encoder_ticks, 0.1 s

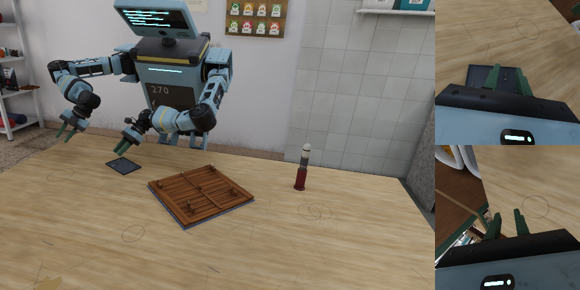R joints 104 58 -101 123 -141 93 -133, 492 -352 135, 46 -45 -77, -24 77 -59, 28. L joints 89 6 -107 108 8 -73 -92, 420 -128 70, 65 -44 -62, -56 -83 0, 33. Torso joints 434. Base. Camera 1441 574 646, -89 -20 -41, -24 97 4
3236,2713,901,3446,442,3106,532,28,3064,2113,831,3280,2139,1223,999,33,434,0,0,2048

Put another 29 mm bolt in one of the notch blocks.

3236,2712,901,3446,441,3106,532,28,3049,2097,830,3256,2137,1216,1008,28,434,0,0,2048
